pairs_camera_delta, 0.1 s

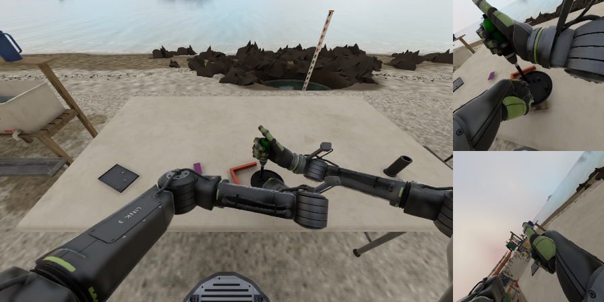R 78 1 502, -93 14 -35, -32 -76 57, 0, tips 65 95 80, 22 45 80, 5 35 69, -11 32 67, -29 47 75. L 176 163 549, 22 59 78, 50 61 -61, 0, tips 33 -78 94, 29 -110 122, 6 -41 64, -10 -38 59, -22 -38 55. Base. Head 0 45. Camera 586, 0 -71 -71

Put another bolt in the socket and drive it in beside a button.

R: position x=+0 y=+0 z=+1 rotation rx=-0.1 ry=+0.0 rz=+0.1 thumb thumb_x=-1 thumb_y=+0 thumb_z=+0 index index_x=+0 index_y=+1 index_z=+0 middle middle_x=+0 middle_y=+1 middle_z=-1 ring ring_x=+0 ring_y=+1 ring_z=-1 little little_x=+0 little_y=+0 little_z=-1 | L: position x=+0 y=+0 z=+0 thumb thumb_x=+0 thumb_y=+0 thumb_z=+1 index index_x=+0 index_y=+1 index_z=+0 middle middle_x=+0 middle_y=+0 middle_z=+0 ring ring_x=+0 ring_y=+0 ring_z=+0 little little_x=+0 little_y=+0 little_z=+0 | base forward=+0 left=+0 turn_left=+0.0
